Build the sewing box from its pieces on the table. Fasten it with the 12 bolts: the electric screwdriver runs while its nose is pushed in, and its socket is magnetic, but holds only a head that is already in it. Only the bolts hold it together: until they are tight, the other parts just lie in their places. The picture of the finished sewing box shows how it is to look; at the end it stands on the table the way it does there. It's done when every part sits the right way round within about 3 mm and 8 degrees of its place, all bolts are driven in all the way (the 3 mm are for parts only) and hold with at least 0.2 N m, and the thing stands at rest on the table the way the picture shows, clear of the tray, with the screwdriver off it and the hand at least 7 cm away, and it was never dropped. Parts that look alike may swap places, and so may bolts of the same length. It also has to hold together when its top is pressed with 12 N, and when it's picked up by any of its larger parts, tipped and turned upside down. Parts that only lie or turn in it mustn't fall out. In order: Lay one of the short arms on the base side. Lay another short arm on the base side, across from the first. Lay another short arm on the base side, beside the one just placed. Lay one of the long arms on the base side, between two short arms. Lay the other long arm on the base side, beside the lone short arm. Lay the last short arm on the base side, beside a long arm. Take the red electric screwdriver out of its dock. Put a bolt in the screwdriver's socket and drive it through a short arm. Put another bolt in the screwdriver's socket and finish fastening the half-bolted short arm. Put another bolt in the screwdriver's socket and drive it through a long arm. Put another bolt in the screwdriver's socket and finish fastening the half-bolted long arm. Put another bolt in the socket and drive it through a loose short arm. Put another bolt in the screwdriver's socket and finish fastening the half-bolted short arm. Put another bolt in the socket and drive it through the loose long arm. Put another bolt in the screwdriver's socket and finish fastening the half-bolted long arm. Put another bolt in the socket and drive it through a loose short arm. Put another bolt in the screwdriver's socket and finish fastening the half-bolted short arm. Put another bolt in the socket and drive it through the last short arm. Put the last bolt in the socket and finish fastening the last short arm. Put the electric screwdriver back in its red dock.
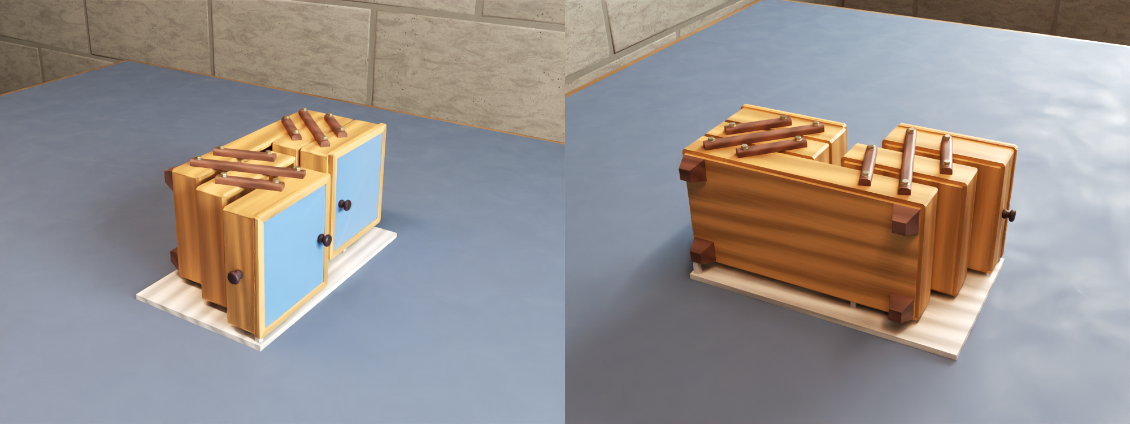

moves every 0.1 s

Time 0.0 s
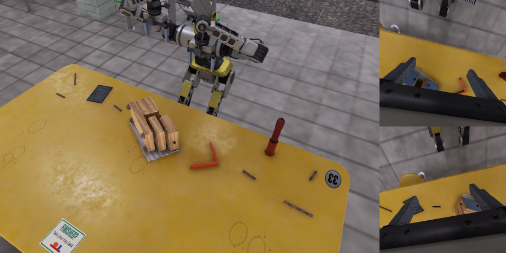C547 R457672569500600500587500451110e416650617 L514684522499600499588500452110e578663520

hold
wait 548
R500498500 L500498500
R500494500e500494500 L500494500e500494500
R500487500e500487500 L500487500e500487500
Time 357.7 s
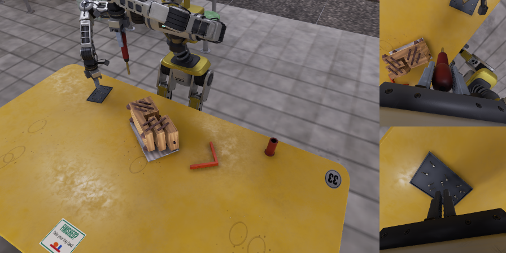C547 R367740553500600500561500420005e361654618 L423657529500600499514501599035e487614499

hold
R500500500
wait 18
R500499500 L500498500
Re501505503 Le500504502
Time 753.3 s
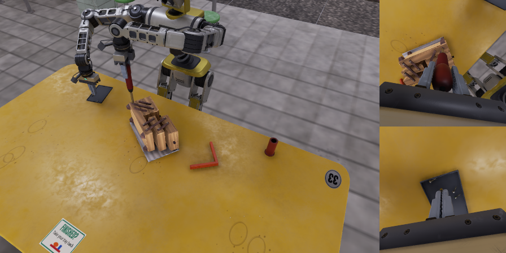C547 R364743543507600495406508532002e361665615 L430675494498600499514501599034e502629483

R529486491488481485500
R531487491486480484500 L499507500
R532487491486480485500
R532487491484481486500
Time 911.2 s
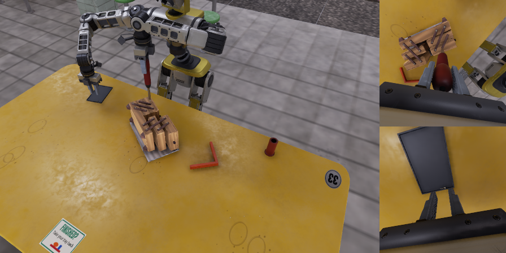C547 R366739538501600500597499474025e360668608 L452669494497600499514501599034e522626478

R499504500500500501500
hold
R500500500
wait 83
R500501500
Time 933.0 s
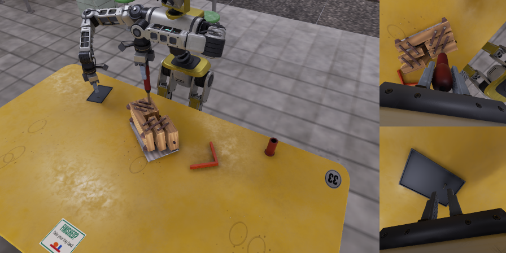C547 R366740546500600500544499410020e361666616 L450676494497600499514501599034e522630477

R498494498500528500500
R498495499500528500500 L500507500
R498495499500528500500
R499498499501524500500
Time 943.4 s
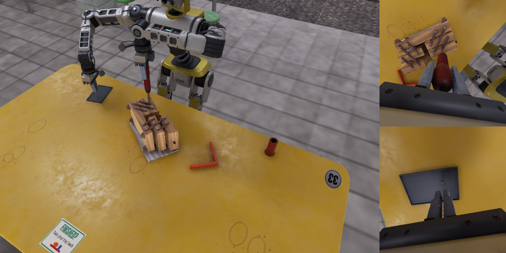C547 R365740546500600500483500401005e361666615 L450677494497600499514501599034e522630477

R500507499500499500500 L500505500
R499513499500498500500 L500502500
R498519499500497500500 L501499500
R498521498500496500500e499504493 L501495500
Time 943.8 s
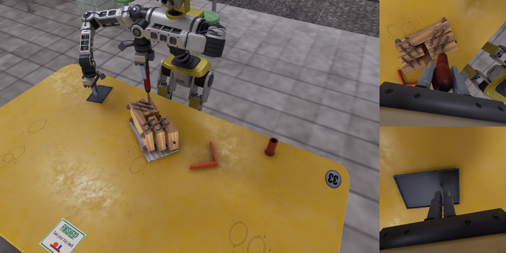C547 R364747545500600500486500401005e361668614 L451676494497600499514501599034e522630477

R499520499500497500500 L501491500
R499514499 L499485502
R500509501 L495480506
R500506501 L489481514
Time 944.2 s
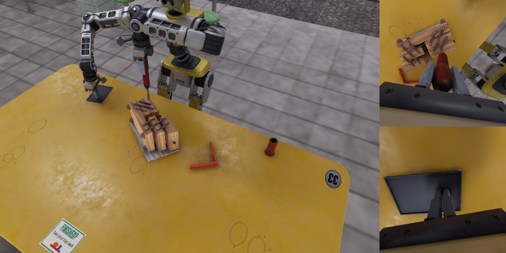C547 R364752545500600500488500401005e361670612 L449670495497600500514501599034e521627478

R499504501 L484482521
R499503500 L479484528
R499502500500500500495 L475485532e470484516
L473486534
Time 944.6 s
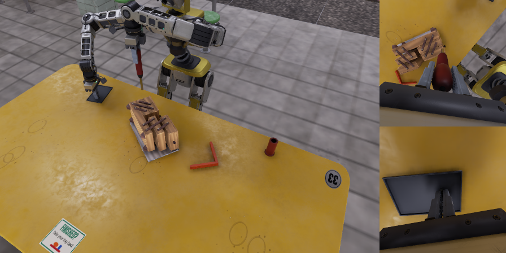C547 R364752545500600500488500401002e361670612 L440663508497600499514501599034e510622483

L473486534
L473486534
L472485533
L475488530
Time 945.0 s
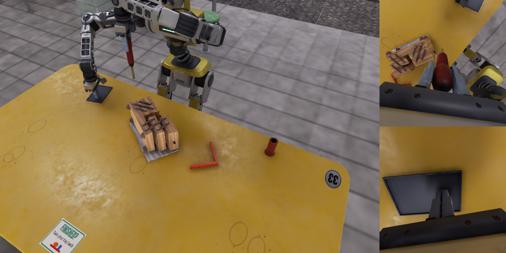C547 R364752545500600500488500401002e361670612 L428657522497600499514501599034e496617493

L479494526
L485498518
L491500510
L496500504
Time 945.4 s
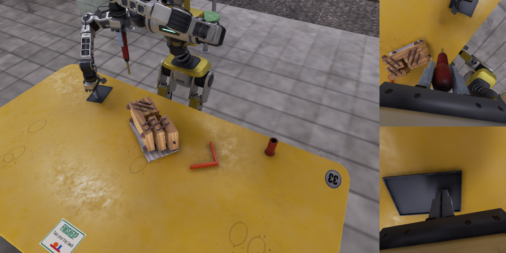C547 R364752545500600500488500401002e361670612 L423657529497600499514501599034e489616499

hold
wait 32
R500501500
R500498500
R501494500
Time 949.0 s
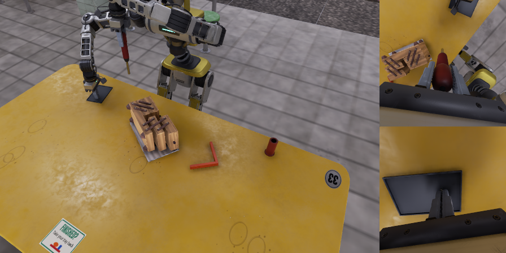C547 R364752545500600500488500401002e361670612 L423657529497600499514501599034e489616499

R502486500499500499500
R505480499499500496500
R514478496498500490500
R523479492497501484500
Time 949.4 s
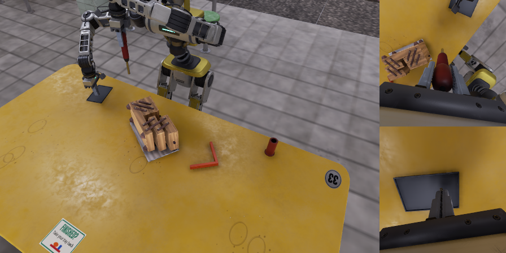C547 R367745544507600498488499401002e361667614 L423657529497600499514501599034e489616499

R533480491496502478500
R540481490495502474500
R543482490495502472500
R542481489494502472500
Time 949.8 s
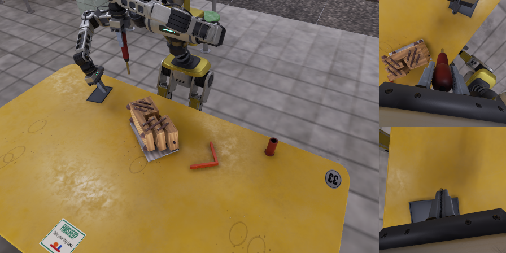C547 R383737540541591491484497401002e361667615 L423657529497600499514501599034e489616499

R542480488494502472500
R542479488495502471500
R542478488495502471500
R540477489495501471500
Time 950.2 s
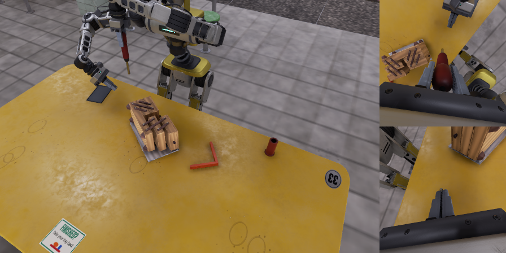C547 R401728535574565483480497402002e361670613 L423657529497600499514501599034e489616499

R539477489495501472500
R538476490496501472500
R535476490496501473500e502514491
R530478491496501476500
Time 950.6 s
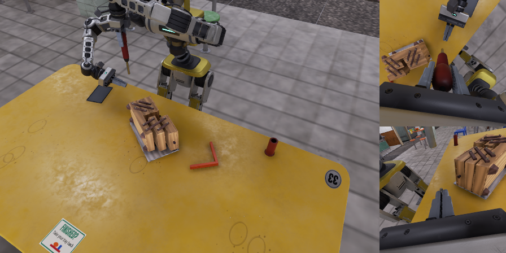C547 R417717530593529479478499402002e362676610 L423657529497600499514501599034e489616499

R522485494497501483500
R514491497499500489500 L500499500
R506496499
hold
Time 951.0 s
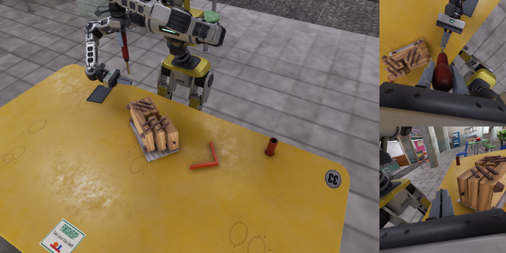C547 R424713529597512478477500403002e363680608 L423657529497600499514501599034e489616499

R500500500500500500500
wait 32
L500500500
L501503500
L501506501
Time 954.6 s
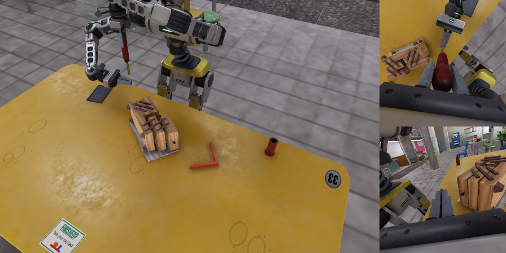C547 R423713529597512478477501403002e363680608 L423658529497600499514501599034e489616499

L500511501
L500516501
L500518500
L500515500
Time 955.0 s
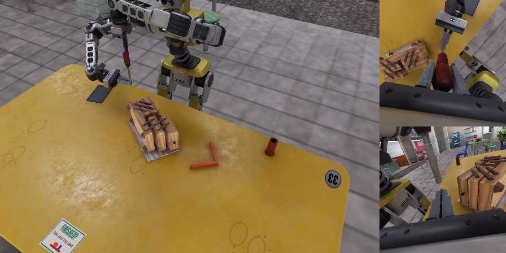C547 R423713528597512478477501403002e363680608 L423665529497600499514501599034e488619497

L500511501
R500499500 L500508500
L500506500
L500504500
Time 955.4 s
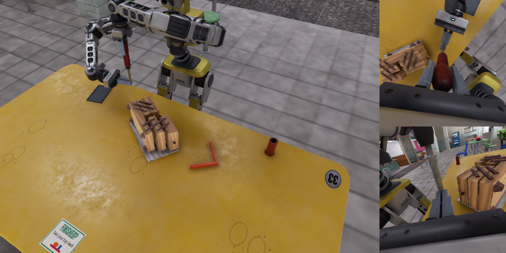C547 R423713529597512478477501403002e363680608 L423668529497600499514501599034e488620496

L500506500
L500507500
L500507500
L500507500
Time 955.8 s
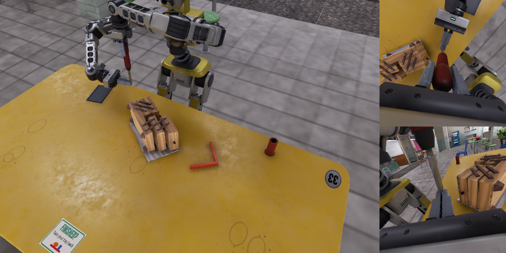C547 R423713529597513478477501403002e363680608 L423669529497600499514501599034e488621496

hold
hold
L500502501
L499501501
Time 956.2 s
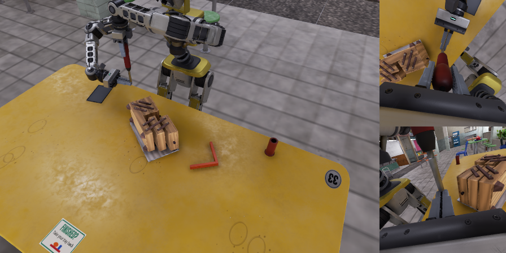C547 R423713528597512477477501403002e363680608 L423670529497600499514501599034e488621496

L499500501
L499499500
L500499500
L500499501
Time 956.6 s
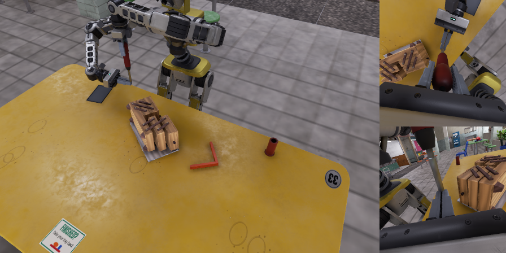C547 R423713528597512478477500403001e363680608 L423669529497600499514501599034e488621496

hold
hold
hold
hold
hold
hold
hold
hold
hold
hold
hold
L500500500
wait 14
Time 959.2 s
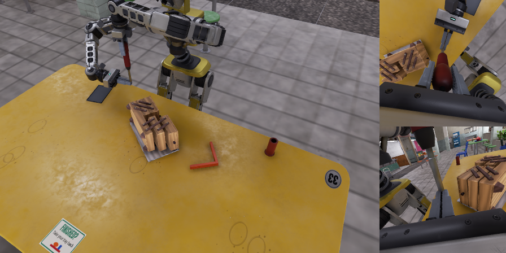C547 R423713528597512478477500403002e363680608 L423668529497600499514501599034e488620496

hold
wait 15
R500499500500500499514
R500500500500500499512
R500501501500500500500
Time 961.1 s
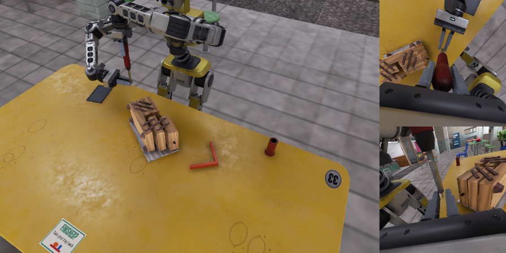C547 R423713528597511478477500403014e363681608 L423669529497600499514501599034e488621496

hold
hold
R498501500 L500498500
R495501501 L500497500
R491501502 L500494500
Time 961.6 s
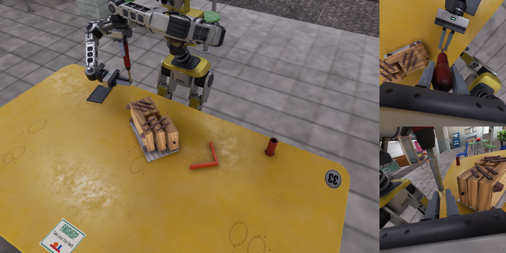C547 R423713529597511478478500403014e363680608 L423669529497600499514501599034e488621496

R486501503 L500491501
R485500503 L502490497
R488500503 L505490491
R493500502 L510493482
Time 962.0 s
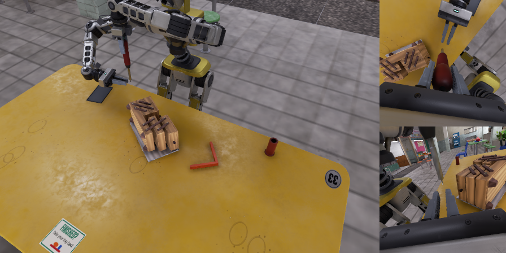C547 R417713530597511478477500403014e363679609 L423665528497600499514501599034e489619496

L514497475
L517501468
L519503463e526503482
L520504462
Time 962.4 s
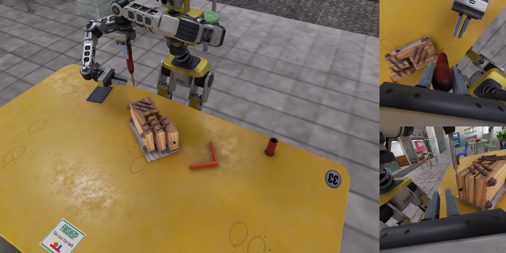C547 R416713530597511478477500403014e363679609 L430665515497600499514501599034e499621489

L520504463
L518505467
L515506473
L510505482
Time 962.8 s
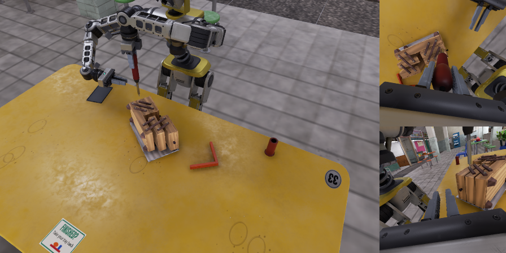C547 R416713530597511478477500403014e363679609 L438668501497600500514501599034e509624483

L506504490
L503502496
hold
hold
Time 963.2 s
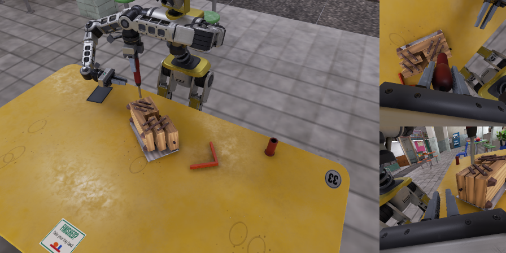C547 R416713530597511478477500403014e363679609 L440669498497600499514501599034e511625481

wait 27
L499499500
L498501500
L497503500
L497503501
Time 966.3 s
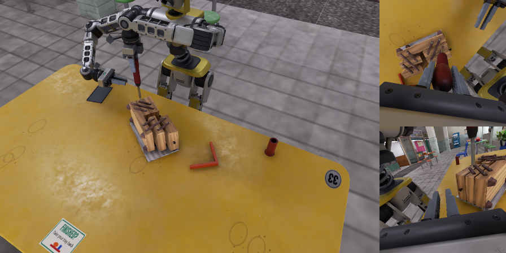C547 R416713530597511478477500403014e363679609 L439670498497600499514501599034e510625481

L498502501
L499502501
L499502501
L500502500
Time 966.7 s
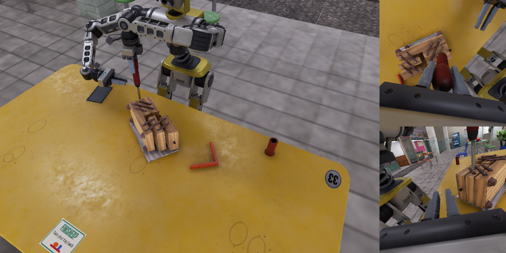C547 R416713530597511478477500403014e363679609 L438671498497600499514501599034e509626481

L500502500
L500501500
L500501500
L500501500
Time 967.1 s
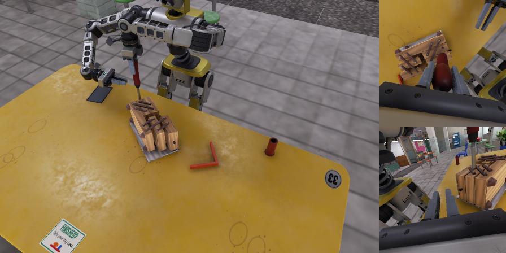C547 R416713530597511478477500403014e363679609 L438672498497600499514501599034e509626481

L500501500
L500501500
L500501500
hold
